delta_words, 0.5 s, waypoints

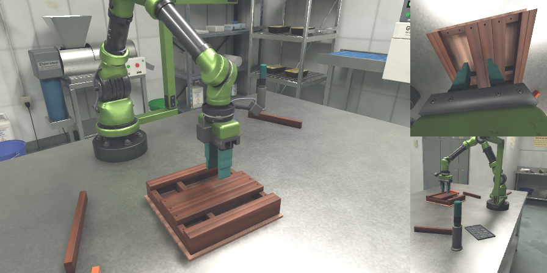R 24 342 582, 0 100 0, 52 0 -86, 40. Camera 432, -1 41 91, 100 2 0

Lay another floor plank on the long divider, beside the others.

R left 11 near 3 ccw 3 open 3
